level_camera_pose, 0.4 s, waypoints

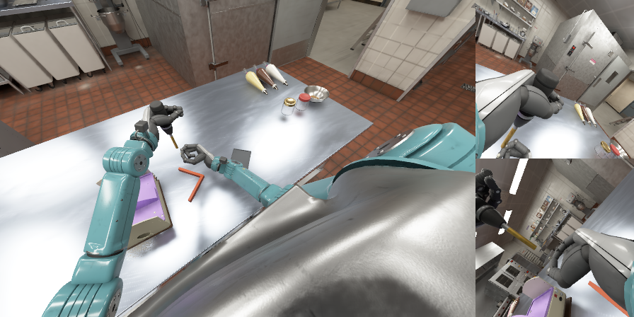R -231 509 371, -93 -17 -33, -33 -2 94, 0, tips 19 41 105, 19 53 107, 6 44 65. L -188 327 415, 70 22 68, 69 6 -72, 0, tips 15 -44 122, 21 -47 125, 5 -40 121. Base. Head -36 55. Camera 665, 0 82 57, 100 0 0
R442627343407483467467498594000t500500500i500500500m500500500 L453582354570522568569506428000t500500500i500500500m500500500 B500500500 E500500

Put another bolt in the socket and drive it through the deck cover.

Rt500502499i501499499 L453584355564522574574506433000t513469482i496534476m500506496
